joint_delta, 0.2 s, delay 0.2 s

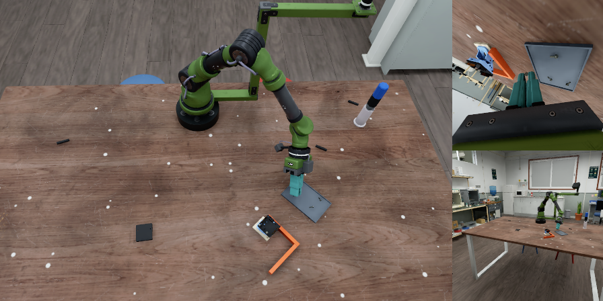R joints -46 35 12 110 -95 49 67, 373 327 58, 68 -3 -73, -50 71 -49, 6. Camera 773 56 1013, -51 4 -86, 4 100 2

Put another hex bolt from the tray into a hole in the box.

R558487513472606494032497
